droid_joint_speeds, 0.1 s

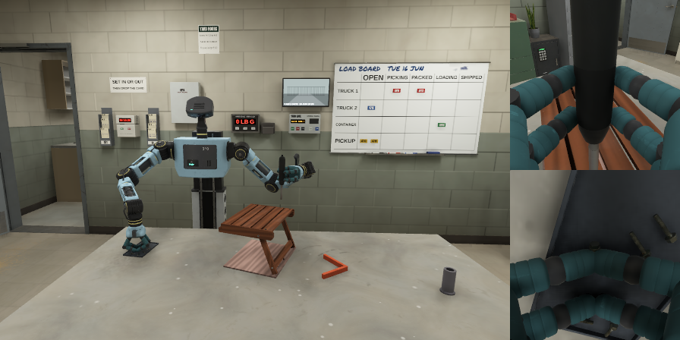R joints 57 31 -74 68 65 -78 -70, 540 -202 -5, 0 0 -100, -26 97 0, 0, tips 19 -5 108, 19 5 108, -19 6 108, -19 -6 108. L joints -13 40 53 99 121 -75 30, 434 469 348, 79 -62 -1, -62 -79 0, 21, tips 19 19 130, 19 -19 130, -19 -19 130, -19 19 130. Torso joints 690. Base. Camera 1825 425 625, -98 -6 -18, -6 100 0

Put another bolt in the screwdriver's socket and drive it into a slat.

[0.02, 0.03, 0.01, 0.07, 0.01, -0.05, 0.03, 1.00, 0.000, 0.000, 0.000, 0.000, 0.000, 0.000, 0.000, 0.000, 0.000, 0.000, 0.000, 0.000, 0.00, 0.00, 0.01, 0.00, 0.00, -0.01, 0.00, 0.94, 0.000, 0.000, 0.000, 0.000, 0.000, 0.000, 0.000, 0.000, 0.000, 0.000, 0.000, 0.000, 0.000, 0.000, 0.000, 0.00]
